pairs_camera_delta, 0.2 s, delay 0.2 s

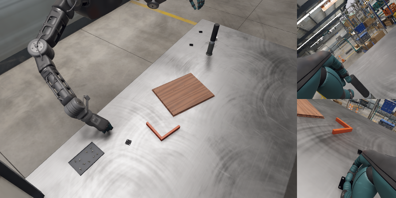R -229 157 1121, 9 49 87, 90 33 -28, 0, tips 18 39 106, 19 55 107, 7 45 63, -10 43 56. L 319 -603 1364, 34 78 53, -62 -23 74, 15, tips 15 -32 124, 21 -62 126, 4 -62 125, -12 -63 122. Base. Camera 962, 0 -65 -76

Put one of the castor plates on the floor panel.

R: position x=+1 y=-9 z=-13 rotation rx=+0.0 ry=+0.0 rz=+0.0 thumb thumb_x=+1 thumb_y=+6 thumb_z=-3 index index_x=+1 index_y=-5 index_z=-2 middle middle_x=+0 middle_y=+0 middle_z=+0 ring ring_x=+0 ring_y=+0 ring_z=+0 | L: position x=+0 y=+0 z=+0 grip=+1 thumb thumb_x=+0 thumb_y=+0 thumb_z=+0 index index_x=+0 index_y=+0 index_z=+0 middle middle_x=+0 middle_y=+0 middle_z=+0 ring ring_x=+0 ring_y=+0 ring_z=+0
